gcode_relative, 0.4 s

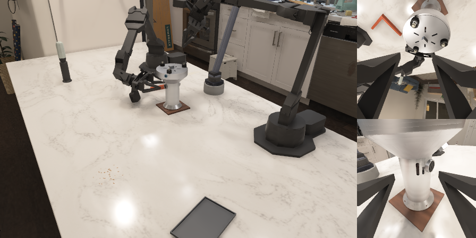R 295 -2 100, -63 77 -12, 78 63 -1, 66. L 222 70 289, 26 -46 -85, 71 69 -16, 48. Camera 831 974 565, -47 -73 -49, -84 54 0

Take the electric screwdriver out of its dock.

T1 G91 G1 X21.0 Y-28.2 Z45.1 A1.5 B-2.3 C-0.8 S65.7
T2 G91 G1 X16.9 Y22.2 Z-17.5 A-5.7 B28.2 C12.0 S56.6
